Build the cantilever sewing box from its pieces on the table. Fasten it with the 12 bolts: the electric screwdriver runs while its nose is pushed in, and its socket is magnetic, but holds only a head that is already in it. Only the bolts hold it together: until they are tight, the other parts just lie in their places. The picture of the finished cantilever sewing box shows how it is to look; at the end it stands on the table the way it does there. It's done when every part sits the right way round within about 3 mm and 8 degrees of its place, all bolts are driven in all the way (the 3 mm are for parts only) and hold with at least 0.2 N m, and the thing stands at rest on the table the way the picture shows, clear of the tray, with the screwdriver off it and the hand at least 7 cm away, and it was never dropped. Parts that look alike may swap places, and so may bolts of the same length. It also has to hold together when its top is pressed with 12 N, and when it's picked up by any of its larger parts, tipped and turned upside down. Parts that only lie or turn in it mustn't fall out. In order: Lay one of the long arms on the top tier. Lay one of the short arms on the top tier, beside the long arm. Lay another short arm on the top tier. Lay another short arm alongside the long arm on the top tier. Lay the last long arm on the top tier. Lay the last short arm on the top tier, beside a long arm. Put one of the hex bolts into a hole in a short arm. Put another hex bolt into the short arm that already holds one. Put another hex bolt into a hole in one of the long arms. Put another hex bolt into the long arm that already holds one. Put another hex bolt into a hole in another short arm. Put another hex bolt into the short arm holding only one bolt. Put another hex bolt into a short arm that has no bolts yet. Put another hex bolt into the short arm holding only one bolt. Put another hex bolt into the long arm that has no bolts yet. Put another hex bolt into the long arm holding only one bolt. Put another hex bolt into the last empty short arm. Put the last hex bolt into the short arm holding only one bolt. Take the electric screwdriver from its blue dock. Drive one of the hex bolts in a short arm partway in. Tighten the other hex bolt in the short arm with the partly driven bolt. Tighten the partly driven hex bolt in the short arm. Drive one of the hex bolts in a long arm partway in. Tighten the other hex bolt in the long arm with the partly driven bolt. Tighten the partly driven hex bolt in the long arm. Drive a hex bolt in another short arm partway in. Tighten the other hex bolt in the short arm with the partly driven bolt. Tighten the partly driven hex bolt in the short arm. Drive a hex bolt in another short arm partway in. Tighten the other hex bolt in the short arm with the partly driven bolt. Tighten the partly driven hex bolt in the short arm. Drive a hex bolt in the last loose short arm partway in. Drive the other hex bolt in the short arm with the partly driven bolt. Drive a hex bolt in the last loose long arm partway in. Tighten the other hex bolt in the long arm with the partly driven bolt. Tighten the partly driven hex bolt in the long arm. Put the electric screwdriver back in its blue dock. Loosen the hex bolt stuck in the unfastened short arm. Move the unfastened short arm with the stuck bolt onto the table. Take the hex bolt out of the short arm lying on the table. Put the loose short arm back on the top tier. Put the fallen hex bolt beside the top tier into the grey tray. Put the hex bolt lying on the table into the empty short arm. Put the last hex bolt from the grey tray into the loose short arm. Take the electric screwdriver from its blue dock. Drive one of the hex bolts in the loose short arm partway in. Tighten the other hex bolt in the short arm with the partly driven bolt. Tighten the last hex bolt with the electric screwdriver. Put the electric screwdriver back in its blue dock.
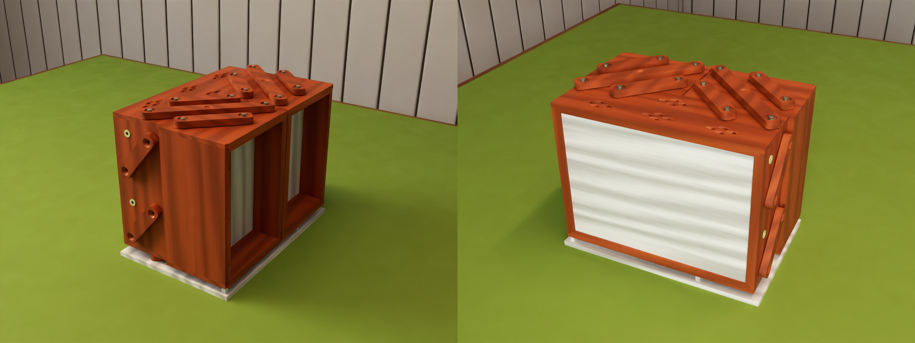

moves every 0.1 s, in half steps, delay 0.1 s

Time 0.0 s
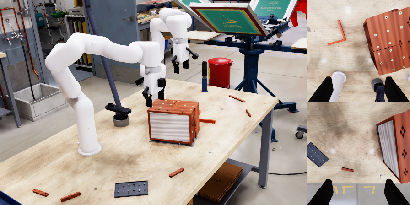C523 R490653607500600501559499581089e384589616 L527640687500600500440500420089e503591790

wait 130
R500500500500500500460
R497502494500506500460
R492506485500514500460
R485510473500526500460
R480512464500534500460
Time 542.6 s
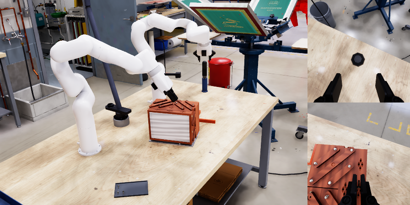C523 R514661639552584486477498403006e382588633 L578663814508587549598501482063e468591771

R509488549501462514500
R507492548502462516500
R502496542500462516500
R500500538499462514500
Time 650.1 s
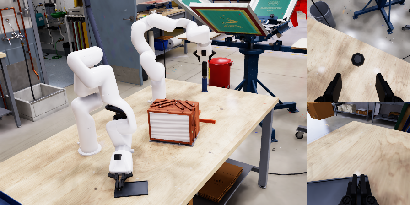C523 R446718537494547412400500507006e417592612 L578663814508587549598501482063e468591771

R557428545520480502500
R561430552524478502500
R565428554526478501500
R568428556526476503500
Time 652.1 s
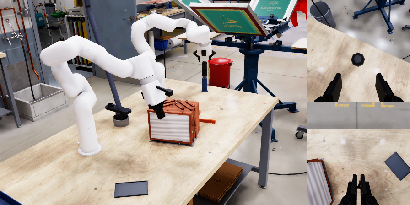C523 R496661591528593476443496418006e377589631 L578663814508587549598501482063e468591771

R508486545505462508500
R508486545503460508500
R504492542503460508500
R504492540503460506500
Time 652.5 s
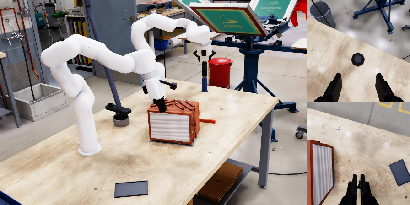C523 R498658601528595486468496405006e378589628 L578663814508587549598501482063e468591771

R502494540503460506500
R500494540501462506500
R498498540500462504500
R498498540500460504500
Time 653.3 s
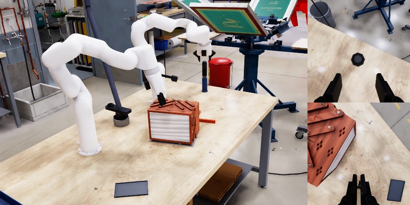C523 R498656617524597501524496403006e378589625 L578663814508587549598501482063e468591771

R491502537500460502500
R493502537498460504500
R493502537498460502500e504500484
R493504537498460502500
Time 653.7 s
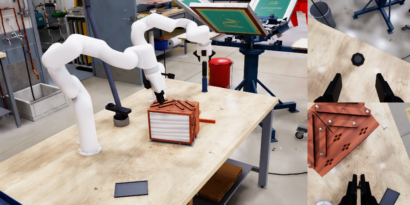C523 R497657625521597507551495414006e377589623 L578663814508587549598501482063e468591771

R491506535500460502500
R491504537500460502500
R491504535498462502500
R492502539498462502500
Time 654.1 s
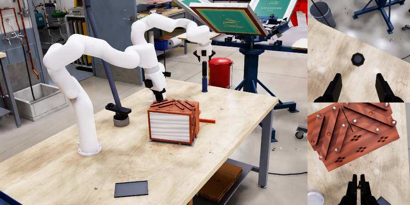C523 R495658632517598512573496432006e378589620 L578663814508587549598501482063e468591771

R491504537498460502500
R491504535498460502500
R491504535498460502500
R491504537498460500500
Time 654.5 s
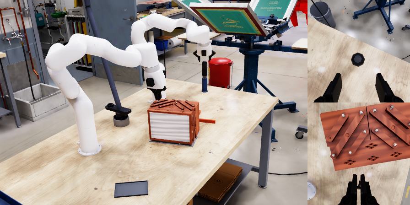C523 R494658640512598514589496455006e380589619 L578663814508587549598501482063e468591771

R493504535498460500500
R491504535498460500500
R491504537498460500500
R491504535498460500500
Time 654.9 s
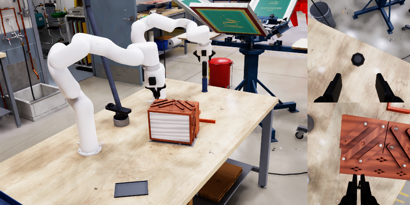C523 R492659647507599515598495482006e383589619 L578663814508587549598501482063e468591771

R491506537496460500500
R493506535498462500500
R491506537498460500500
R491508537498460500500
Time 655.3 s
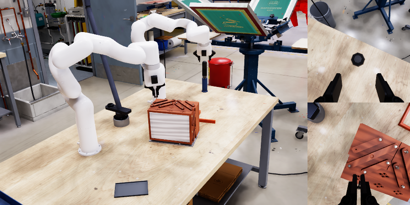C523 R490660655503599515599495510006e385588619 L578663814508587549598501482063e468591771

R491508537498460498500
R491510537498462498500
R493510535498462498500
R493514533498464500500
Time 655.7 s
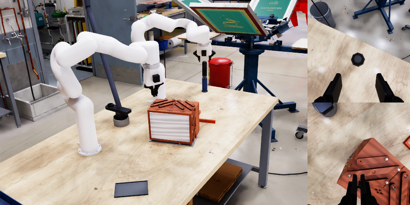C523 R489662662500599514592495538006e388588620 L578663814508587549598501482063e468591771

R496518520498474500500
R497520510500486500500
R498518504
hold
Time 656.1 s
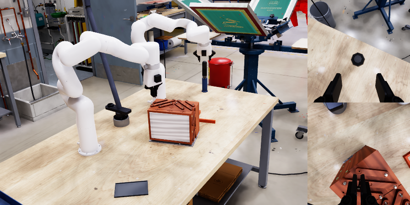C523 R487665667497599512583496555006e391587622 L578663814508587549598501482063e468591771

R502500500500500498500
hold
hold
hold
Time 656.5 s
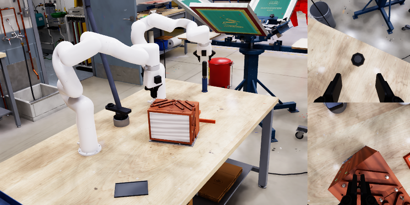C523 R488666667498599512583495555006e390587622 L578663814508587549598501482063e468591771

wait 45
R498504502
R498508504
R496512504
R496512504
R496512504
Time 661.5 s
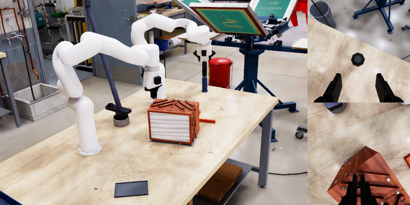C523 R487668668498599512583495555006e391587622 L578663814508587549598501482063e468591771

R498510504
R498510502
R498510502
R498510502
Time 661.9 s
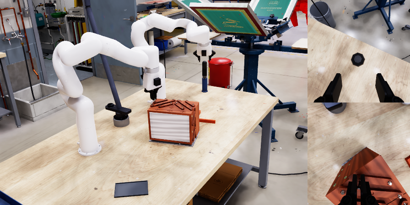C523 R487670669498599512583495555006e391587622 L578663814508587549598501482063e468591771

R500508500
R502506498
R502504498
R500504500494500501500
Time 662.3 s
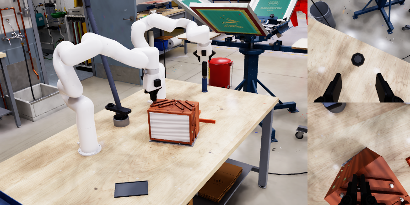C523 R487672669498599512583495555006e391587622 L578663814508587549598501482063e468591771

R500502502482500498500
R501502506471500495500
R501502506467500495500
R500504504467500495500
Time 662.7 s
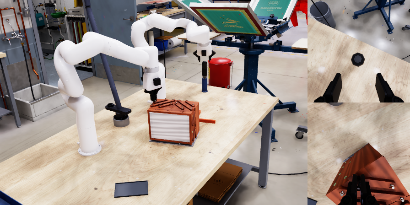C523 R487672669500600499583501556006e392587624 L578663814508587549598501482063e468591771

R501502506467500495500
R498502504474500497500
R500502504
R500502500
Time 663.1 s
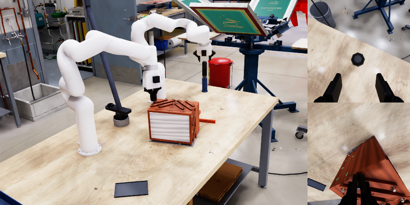C523 R487673670502598479583510554006e396586629 L578663814508587549598501482063e468591771

hold
R498502502
hold
hold
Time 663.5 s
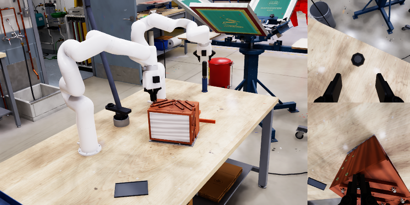C523 R487673670502598479583510554006e396586629 L578663814508587549598501482063e468591771

hold
hold
hold
hold
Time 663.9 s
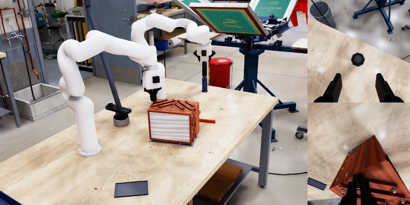C523 R487673670502598479583510554006e396586629 L578663814508587549598501482063e468591771

hold
hold
Re488500519
hold
hold
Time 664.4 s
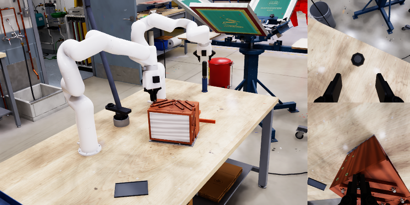C523 R487673670503598479583509555006e396586631 L578663814508587549598501482063e468591771

hold
R500500500
hold
hold
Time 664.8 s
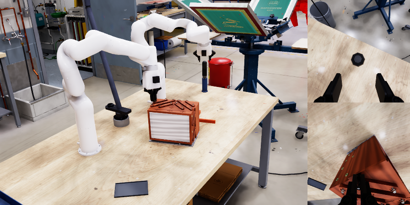C523 R487673670502598479583510554006e395586632 L578663814508587549598501482063e468591771

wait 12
R500500500500500500508
hold
R500500500500500500515
R500500500500500500508
